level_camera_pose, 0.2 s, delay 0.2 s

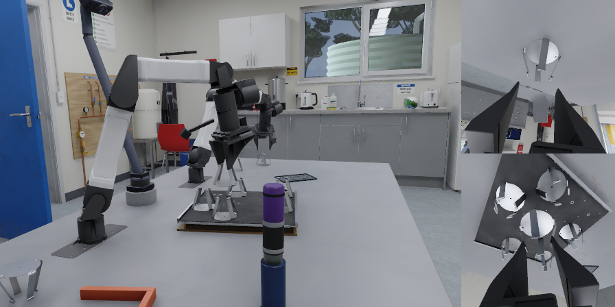R -24 186 938, 16 98 13, -57 -2 82, 43. L 157 258 1680, -6 84 54, -100 -1 -9, 60. Camera 344, 0 16 99, 100 3 0
R494547484516598513443498582043 L539565670494584554400499491060

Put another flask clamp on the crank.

R493555485516598513443499582033
